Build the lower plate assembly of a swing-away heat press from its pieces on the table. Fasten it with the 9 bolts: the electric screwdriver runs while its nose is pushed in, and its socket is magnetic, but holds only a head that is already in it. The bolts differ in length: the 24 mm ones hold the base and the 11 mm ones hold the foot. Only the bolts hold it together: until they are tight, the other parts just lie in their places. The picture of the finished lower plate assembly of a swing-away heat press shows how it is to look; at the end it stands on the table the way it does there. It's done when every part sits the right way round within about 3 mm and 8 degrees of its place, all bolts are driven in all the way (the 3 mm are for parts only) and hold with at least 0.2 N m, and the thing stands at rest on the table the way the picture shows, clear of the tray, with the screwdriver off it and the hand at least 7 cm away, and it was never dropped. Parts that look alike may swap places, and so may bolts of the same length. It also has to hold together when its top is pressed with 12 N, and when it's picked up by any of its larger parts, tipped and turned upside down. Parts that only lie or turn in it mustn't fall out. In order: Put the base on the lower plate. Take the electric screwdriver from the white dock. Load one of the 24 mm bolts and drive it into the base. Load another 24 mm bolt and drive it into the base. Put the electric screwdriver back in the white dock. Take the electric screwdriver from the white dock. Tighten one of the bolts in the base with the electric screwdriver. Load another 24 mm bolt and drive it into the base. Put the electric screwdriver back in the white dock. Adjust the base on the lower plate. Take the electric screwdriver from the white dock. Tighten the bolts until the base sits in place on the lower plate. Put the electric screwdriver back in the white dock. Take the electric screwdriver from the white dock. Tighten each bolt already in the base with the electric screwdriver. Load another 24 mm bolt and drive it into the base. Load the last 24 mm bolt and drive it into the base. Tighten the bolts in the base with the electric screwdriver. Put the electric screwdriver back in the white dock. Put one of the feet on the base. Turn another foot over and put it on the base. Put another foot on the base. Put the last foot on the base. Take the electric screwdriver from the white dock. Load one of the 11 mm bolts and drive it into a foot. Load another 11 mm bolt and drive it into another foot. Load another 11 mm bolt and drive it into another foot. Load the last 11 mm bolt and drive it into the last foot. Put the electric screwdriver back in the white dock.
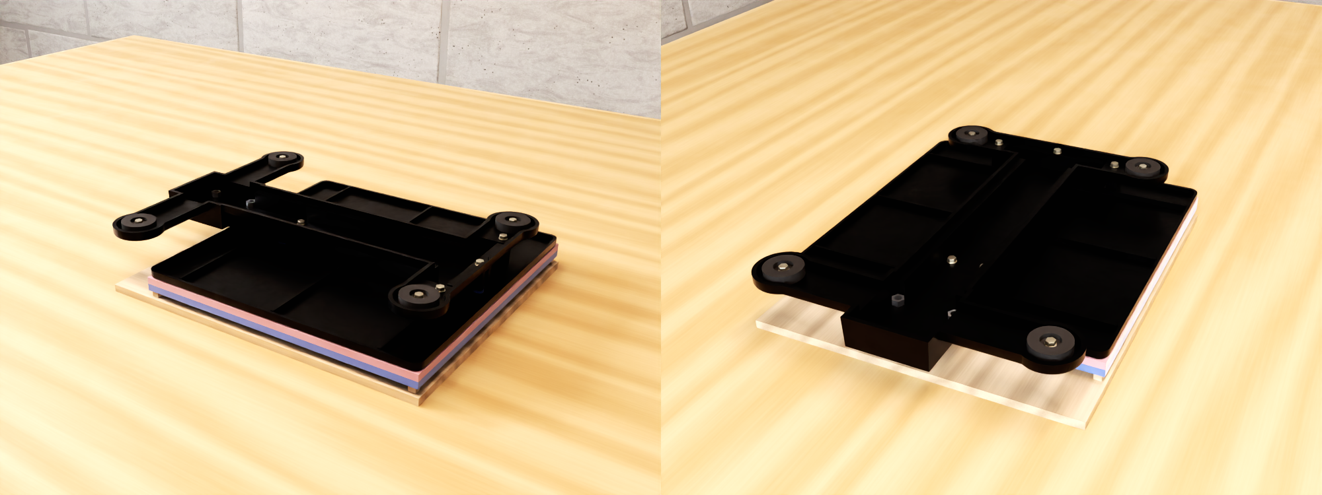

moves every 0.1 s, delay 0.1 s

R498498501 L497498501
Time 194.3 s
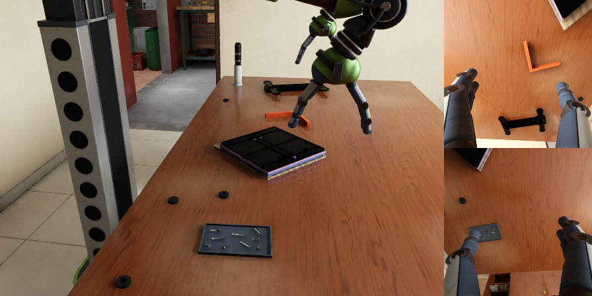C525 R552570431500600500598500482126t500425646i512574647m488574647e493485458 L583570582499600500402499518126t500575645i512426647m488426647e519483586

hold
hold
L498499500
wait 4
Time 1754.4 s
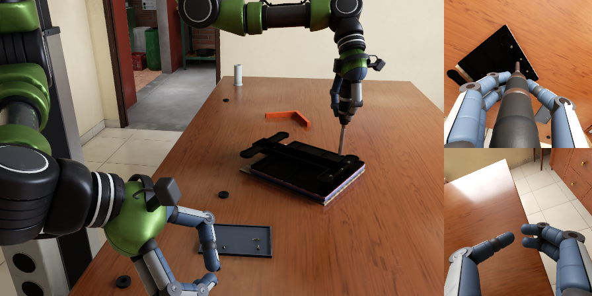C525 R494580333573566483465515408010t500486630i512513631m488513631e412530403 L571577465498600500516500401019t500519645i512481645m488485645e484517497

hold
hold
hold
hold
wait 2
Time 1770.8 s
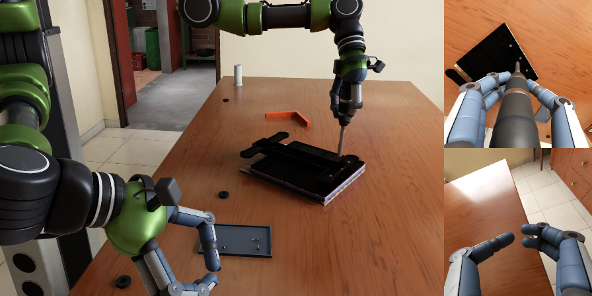C525 R494580333573566483465515408010t500486630i512513631m488513631e412530403 L571579464498600500516500401019t500519645i512481645m488485645e485516497

L504513495
L504513496
L502510497
L501507498
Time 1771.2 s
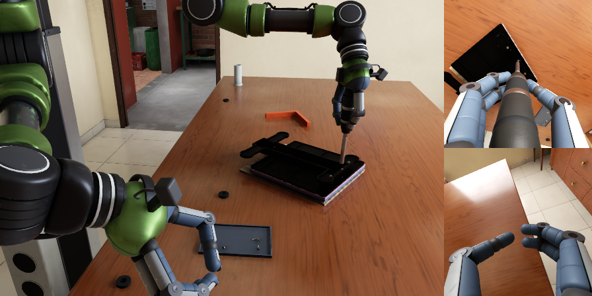C525 R494580333573566483465515408010t500486630i512513631m488513631e412530403 L573583463497600500516500401019t500519645i512481645m488485645e487515496

hold
hold
hold
hold
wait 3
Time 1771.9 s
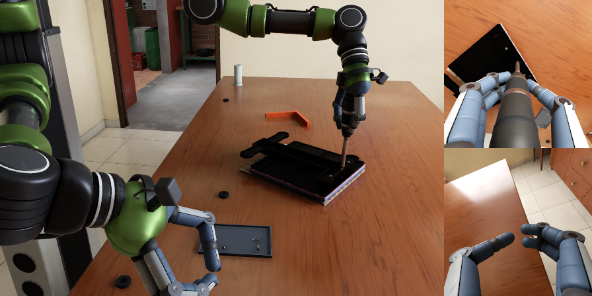C525 R494580333573566483465515408010t500486630i512513631m488513631e412530403 L573584462498600500516500401019t500519645i512481645m488485645e488515496

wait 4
L499499501
L499501501
L499504501
L499505501
L499506500
L499506500
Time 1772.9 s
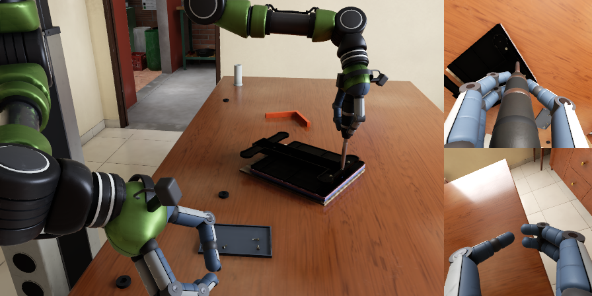C525 R494580333573566483465515408010t500486630i512513631m488513631e412530403 L573586463497600500516500401019t500519645i512481645m488485645e488514496

L498506500
L498505500
L497504501
hold
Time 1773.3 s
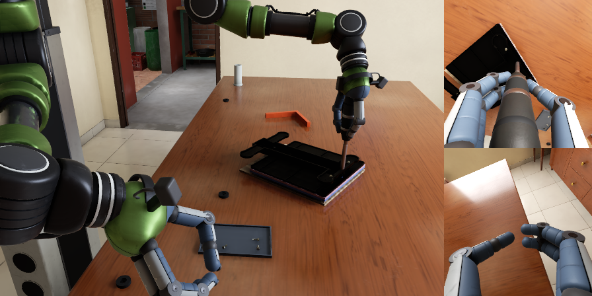C525 R494580333573566483465515408010t500486630i512513631m488513631e412530403 L573587463498600500516500401019t500519645i512481645m488485645e488514496

hold
L498504501
hold
hold
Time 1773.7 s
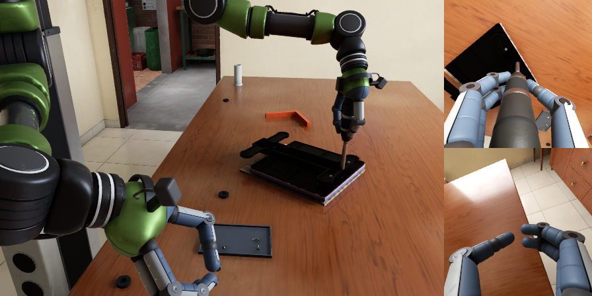C525 R494580333573566483465515408010t500486630i512513631m488513631e412530403 L573588463498600500516500401019t500519645i512481645m488485645e488514496

hold
hold
L498504500
hold
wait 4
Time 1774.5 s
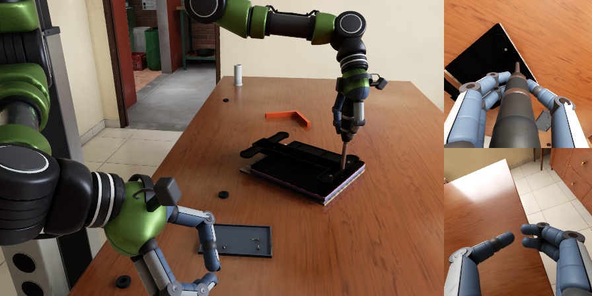C525 R494580333573566483465515408010t500486630i512513631m488513631e412530403 L573588463498600500516500401019t500519645i512481645m488485645e489514496

L497503501
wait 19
L498502500
L498499500
L498494500
L497489502i500528487
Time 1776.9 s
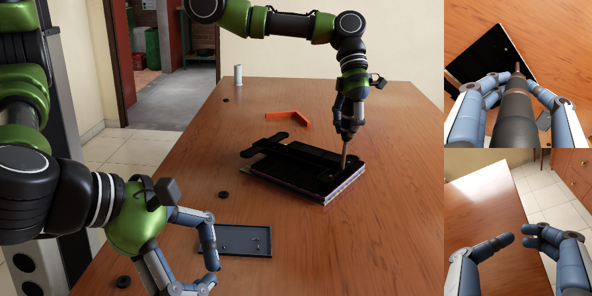C525 R494580333573566483465515408010t500486630i512513631m488513631e412530403 L573587463498600500516500401019t500519645i512481645m488485645e488514496

L493484505
L487480510
L476482517
L467487524
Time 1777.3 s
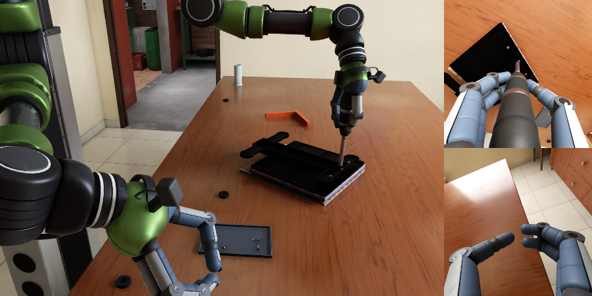C525 R495580333573566483465515408010t500486630i512513631m488513631e412530403 L570583465498600500516500401019t500519645i512481645m488485645e483517497

L460493530
L457496533
L455497535
L455498535
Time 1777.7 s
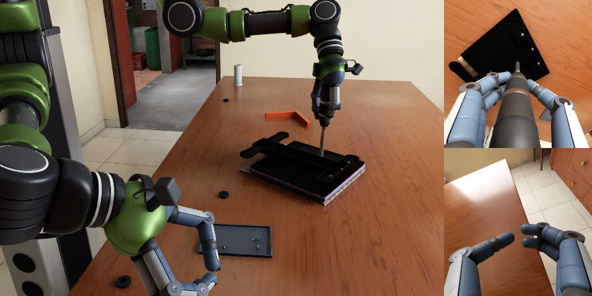C525 R494580333573566483465515408010t500486630i512513631m488513631e412530403 L558581474498600500516500401019t500519645i512481645m488485645e470524502

L456498534
L460499530
L468499524
L478499516
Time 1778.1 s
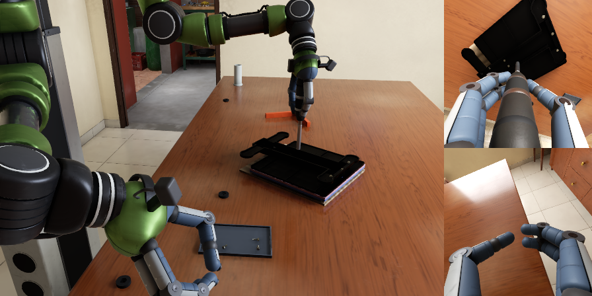C525 R494580333573566483465515408010t500486630i512513631m488513631e412530403 L546581483498600500516500401019t500519645i512481645m488485645e460527504

hold
hold
hold
hold
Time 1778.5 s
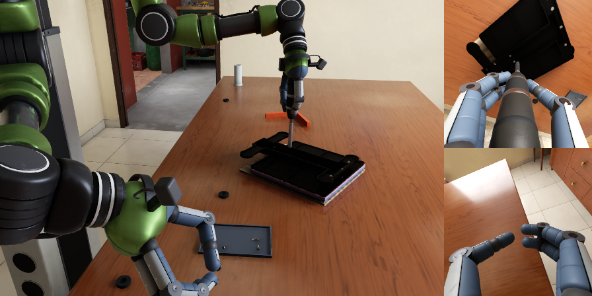C525 R494580333573566483465515408010t500486630i512513631m488513631e412530403 L543581486498600500516500401019t500519645i512481645m488485645e455528505

hold
hold
hold
hold
hold
hold
hold
hold
hold
hold
hold
hold
hold
hold
hold
hold
hold
hold
hold
hold
hold
hold
hold
hold
hold
hold
hold
hold
hold
hold
hold
hold
hold
hold
hold
hold
Lm500521490
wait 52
L499499501
L498500503
L496502505
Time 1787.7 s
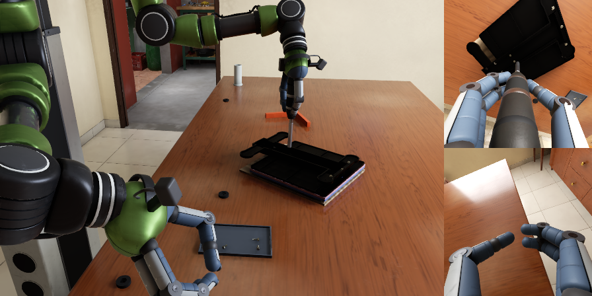C525 R494580333573566483465515408010t500486630i512513631m488513631e412530403 L543581486498600500516500401019t500519645i512481645m488485645e455528505

L494505507
L494507508
L495509507
L496510505
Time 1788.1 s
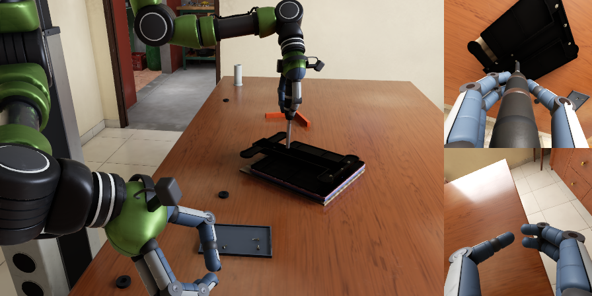C525 R494580333573566483465515408010t500486630i512513631m488513631e412530403 L541583488497600500516500401019t500519645i512481645m488485645e453529505

L497510503
L498509501
L499507501
L499506500
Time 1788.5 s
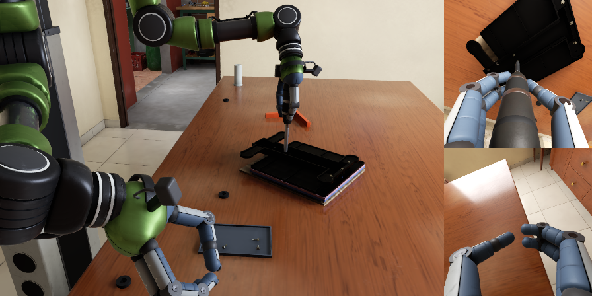C525 R494580333573566483465515408010t500486630i512513631m488513631e412530403 L541586489498600500516500401019t500519645i512481645m488485645e453529505

hold
hold
hold
hold
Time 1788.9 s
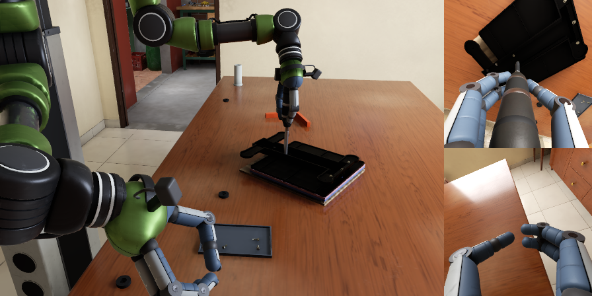C525 R494580333573566483465515408010t500486630i512513631m488513631e412530403 L541588489498600500516500401019t500519645i512481645m488485645e453529505

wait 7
L499499501
L499501501
L499503501
L499505500
L499506500
L499506500
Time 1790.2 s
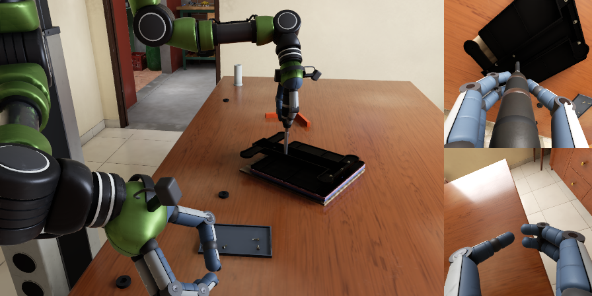C525 R494580333573566483465515408010t500486630i512513631m488513631e412530403 L541589489497600500516500401019t500519645i512481645m488485645e453529505

L499505500
L499506500
hold
L498503501
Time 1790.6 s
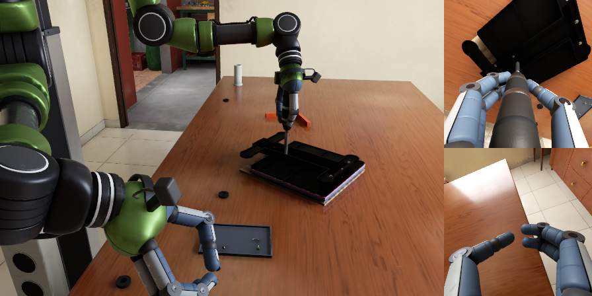C525 R494580333573566483465515408010t500486630i512513631m488513631e412530403 L541590489498600500516500401019t500519645i512481645m488485645e453529505

hold
hold
L498503501
hold
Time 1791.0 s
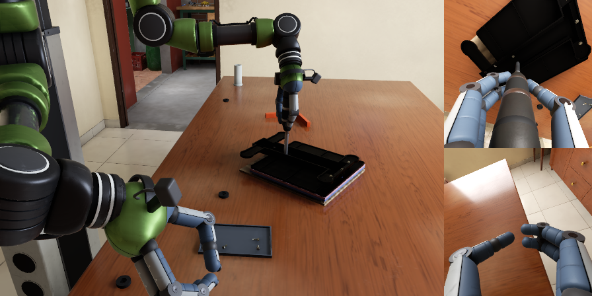C525 R494580333573566483465515408010t500486630i512513631m488513631e412530403 L541591489498600499516500401019t500519645i512481645m488485645e453529505

hold
L498503501
hold
L498504501
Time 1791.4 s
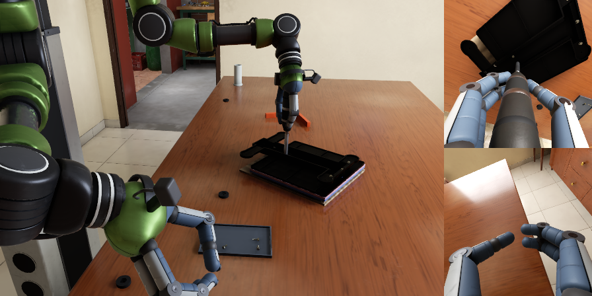C525 R494580333573566483465515408010t500486630i512513631m488513631e412530403 L541591489498600499516500401019t500519645i512481645m488485645e453529505

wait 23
L499502501
L499501501
L499497501
L499492501
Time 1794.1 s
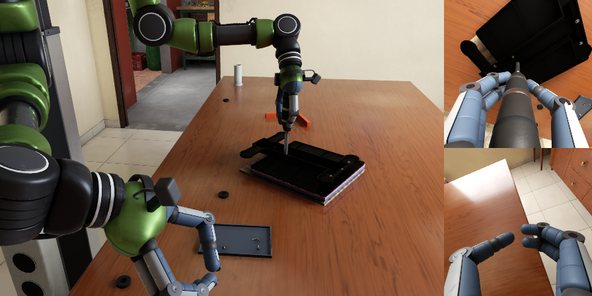C525 R494580333573566483465515408010t500486630i512513631m488513631e412530403 L541591489498600500516500401019t500519645i512481645m488485645e453529505

L499485502
L500477502
L505471503
L510473505
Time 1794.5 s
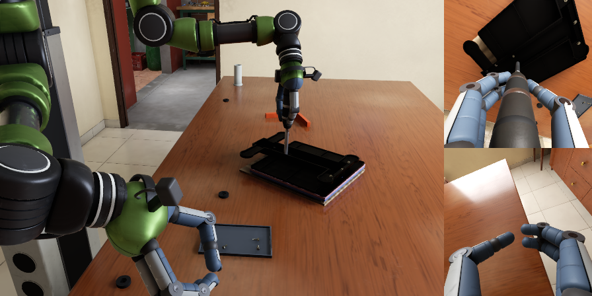C525 R495580333573566483465515408010t500486630i512513631m488513631e412530403 L541587489498600500516500401019t500519645i512481645m488485645e453529506

L515479506
L517486507
L513493505
hold
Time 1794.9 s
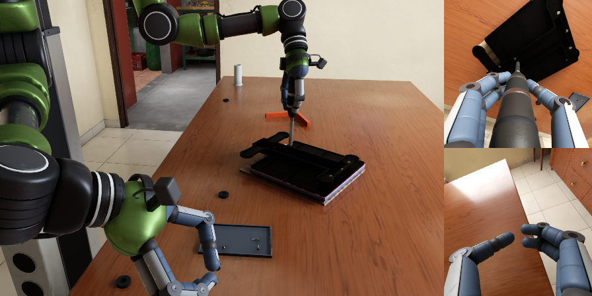C525 R494580333573566483465515408010t500486630i512513631m488513631e412530403 L545581491498600500516500401019t500519645i512481645m488485645e458528506

hold
hold
hold
L499498500
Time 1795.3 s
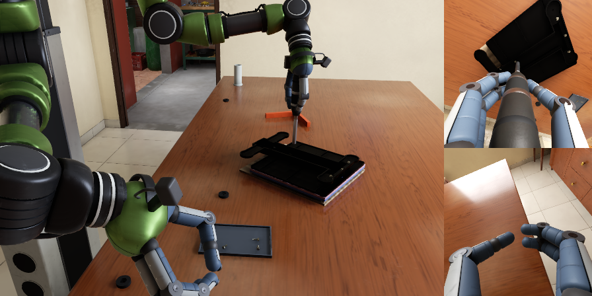C525 R494580333573566483465515408010t500486630i512513631m488513631e412530403 L547580491497600500516500401019t500519645i512481645m488485645e459527506

hold
hold
hold
hold
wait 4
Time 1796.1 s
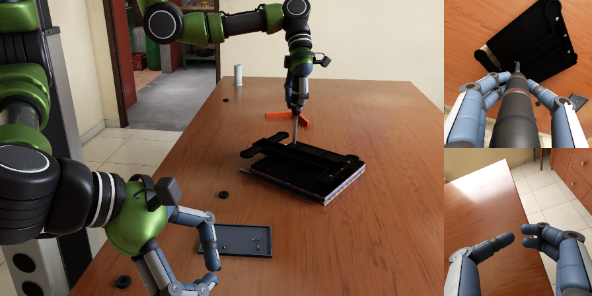C525 R494580333573566483465515408010t500486630i512513631m488513631e412530403 L547580491498600500516500401019t500519645i512481646m488485645e459527506

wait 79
Li500527488
L498499501
L497501502
L496504503
L494507505
L493510505
L494511504
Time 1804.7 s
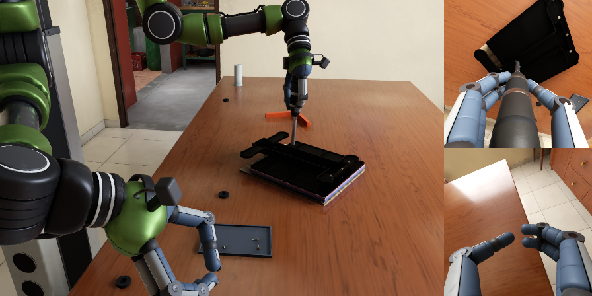C525 R494580333573566483465515408010t500486630i512513631m488513631e412530403 L546582492498600500516500401019t500519645i512481646m488485645e458528506

L496511503
L498510502
L498509501
L499507500
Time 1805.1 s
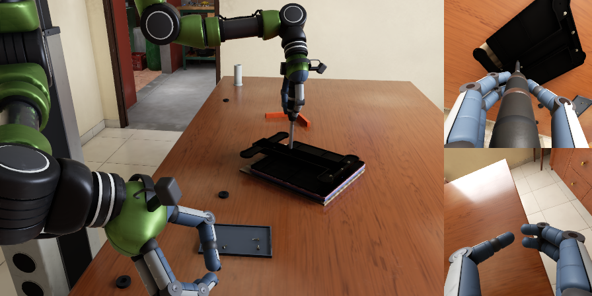C525 R494580333573566483465515408010t500486630i512513631m488513631e412530403 L545586493497600500516500401019t500519645i512481646m488485645e457528506

hold
L499501500
hold
hold
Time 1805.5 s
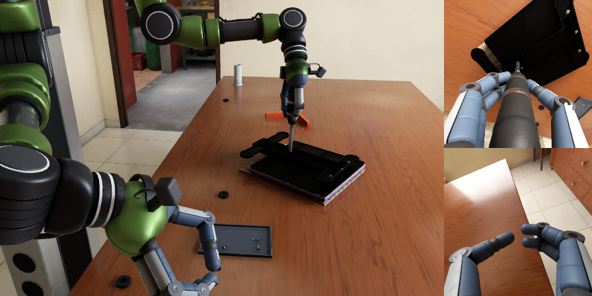C525 R494580333573566483465515408010t500486630i512513631m488513631e412530403 L545588493498600500516500401019t500519645i512481646m488485645e457528506

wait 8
L499499500
L499501500
L499503500
L499504500
L499505501
L499505501
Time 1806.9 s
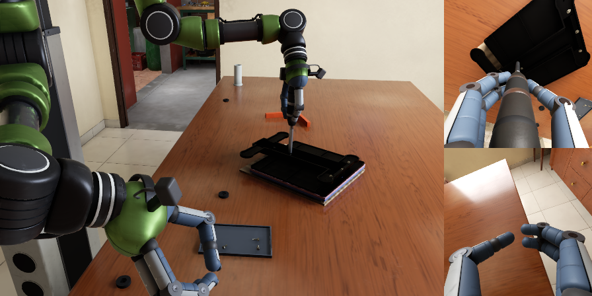C525 R494580333573566483465515408010t500486630i512513631m488513631e412530403 L545589493498600500516500401019t500519645i512481646m488485645e457528506

L499506501
L499506500
L498506500
L498506500
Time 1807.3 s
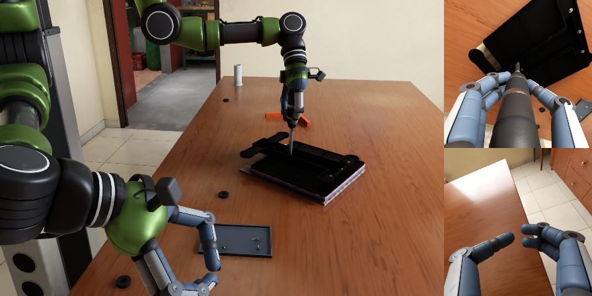C525 R494580333573566483465515408010t500486630i512513631m488513631e412530403 L545590493498600500516500401019t500519645i512481646m488485645e457528506

hold
L498503500
Li500528487
L498503500
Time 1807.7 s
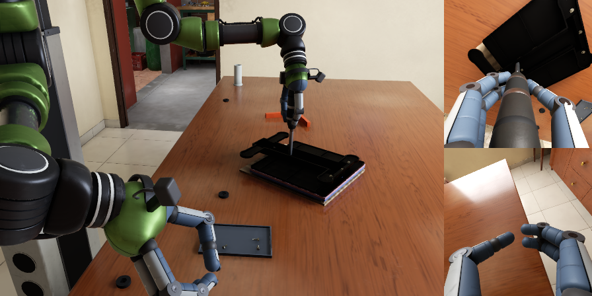C525 R494580333573566483465515408010t500486630i512513631m488513631e412530403 L545591493498600500517500401019t500519645i512480646m488485645e457528506

hold
hold
hold
L498504501
hold
hold
hold
hold
L498503500
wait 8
